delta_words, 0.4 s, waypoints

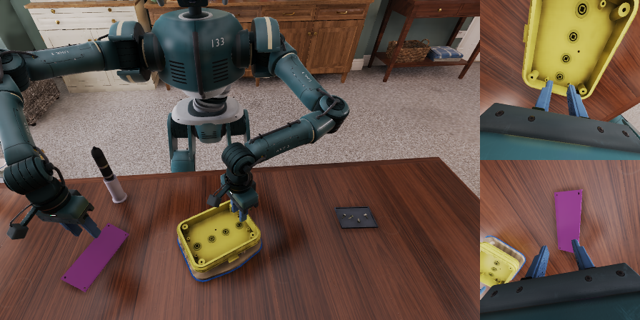R -392 573 350, 13 99 0, -98 13 17, 46. L -4 607 430, 1 100 0, -56 0 83, 29. Base. Camera 1462, 0 68 73, 100 0 0

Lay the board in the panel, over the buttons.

R left 17 down 77 near 17 tipaway 1 cw 10 tipleft 7 L down 1
